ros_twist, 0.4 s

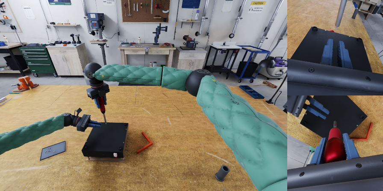R 743 258 1124, 0 -1 -100, 76 -65 0, 35. L 739 306 955, 0 -97 -22, -100 0 1, 11. Camera 156 8 1570, 84 0 -54, 1 -100 0

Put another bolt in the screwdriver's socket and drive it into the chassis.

right_twist: {linear: {x: 0.025, y: 0.086, z: 0.002}, angular: {x: 0.02, y: 0.01, z: -0.07}}
right_gripper: {position: 0.025}
left_twist: {linear: {x: -0.028, y: 0.217, z: -0.051}, angular: {x: 0.68, y: 0.09, z: 0.05}}
left_gripper: {position: 0.011}
